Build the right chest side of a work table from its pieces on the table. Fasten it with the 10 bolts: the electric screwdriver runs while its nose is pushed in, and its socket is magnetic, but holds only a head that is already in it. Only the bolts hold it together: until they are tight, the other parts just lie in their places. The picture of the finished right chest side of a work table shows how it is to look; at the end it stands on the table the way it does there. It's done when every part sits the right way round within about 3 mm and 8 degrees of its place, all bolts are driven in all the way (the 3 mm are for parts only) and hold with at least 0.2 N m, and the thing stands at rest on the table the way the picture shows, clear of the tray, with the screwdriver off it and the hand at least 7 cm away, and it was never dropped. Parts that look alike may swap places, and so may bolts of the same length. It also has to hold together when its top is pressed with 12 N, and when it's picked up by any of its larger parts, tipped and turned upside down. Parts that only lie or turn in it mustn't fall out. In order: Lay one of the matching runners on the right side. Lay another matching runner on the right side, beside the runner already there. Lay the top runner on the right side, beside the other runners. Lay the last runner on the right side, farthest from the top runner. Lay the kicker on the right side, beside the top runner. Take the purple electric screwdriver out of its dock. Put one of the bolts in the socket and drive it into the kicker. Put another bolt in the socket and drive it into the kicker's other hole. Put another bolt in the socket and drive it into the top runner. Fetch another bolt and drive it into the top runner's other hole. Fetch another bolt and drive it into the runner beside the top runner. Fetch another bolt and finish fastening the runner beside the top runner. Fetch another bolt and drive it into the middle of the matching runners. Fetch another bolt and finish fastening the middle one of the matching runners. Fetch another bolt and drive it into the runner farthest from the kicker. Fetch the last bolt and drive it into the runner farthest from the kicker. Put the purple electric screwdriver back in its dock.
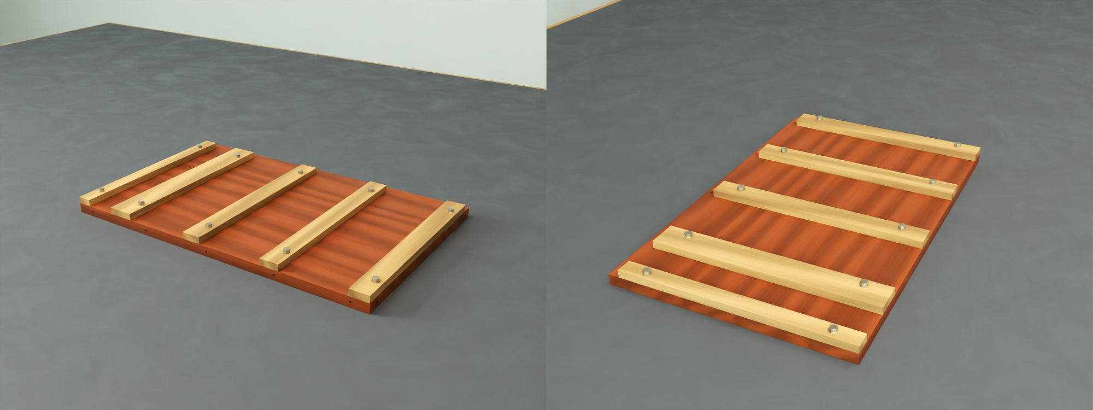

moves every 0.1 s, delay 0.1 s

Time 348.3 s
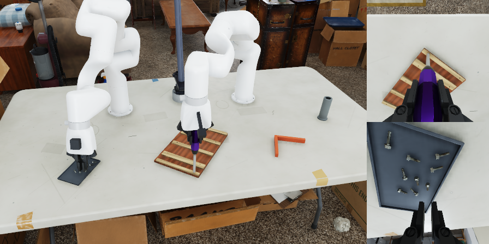C535 R402711471498596471600500491010e429587560 L509677471500600501402501482027e550610568

hold
L500508501
hold
hold
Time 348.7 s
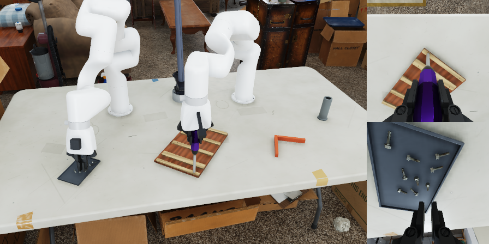C535 R402711471498596471600500491010e429587560 L509677471500600501402500482027e550610569

hold
hold
hold
hold
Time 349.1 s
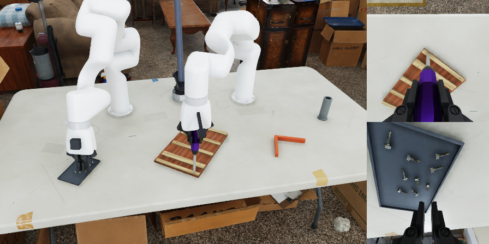C535 R402711471498596471600500491010e429587560 L509677471500600501402500481027e550610569

hold
hold
hold
hold
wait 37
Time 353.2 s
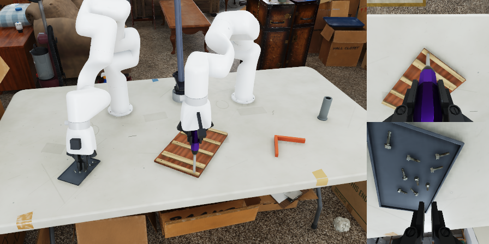C535 R402711471498596471600500491010e429587560 L509677471500600501402500482027e550610569

hold
hold
R500500501501500500503
R500502502502500500503
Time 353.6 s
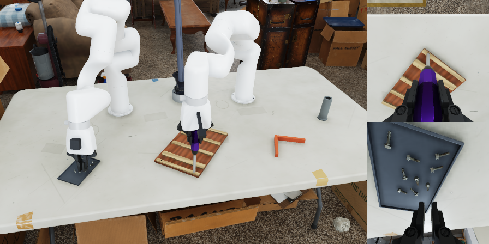C535 R402711472498596471600500491010e429587560 L509677471500600501402500482027e550610569

R500504502502501500503
R500506503503501500503 L500508501
R501507504504501500495
R500506504504501500500
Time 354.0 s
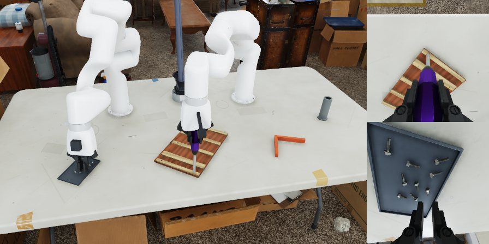C535 R402713473497597476599500489011e431588559 L509677471500600501402500482027e550610569

R500505503503501500500
R500504501
R501505501
R500505500
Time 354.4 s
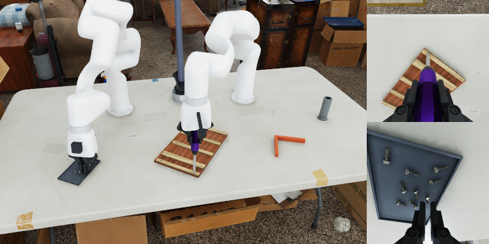C535 R402715474497598478599500489007e432589557 L509677471500600501402500482027e550610569

R500504499
R500503499
R499503500
hold
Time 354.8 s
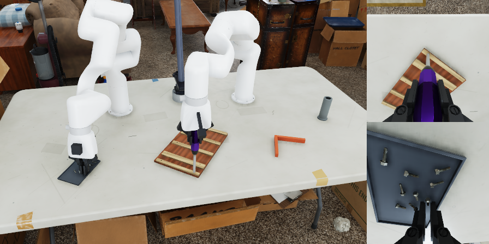C535 R402716473497598478599500489007e432590556 L509677471500600501402500482027e550610569

R500503501
R501503501500500500495
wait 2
R500503501
hold
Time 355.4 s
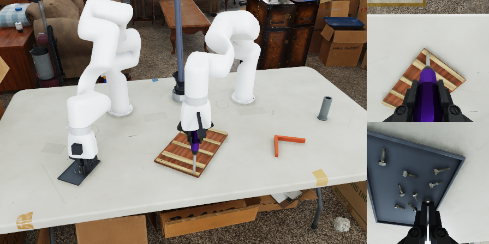C535 R402716473497597478599500488002e432590556 L509677471500600501402500482027e550610569

hold
hold
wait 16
R499498501500499500500 L500505500
R499492501501497500500 L501501500
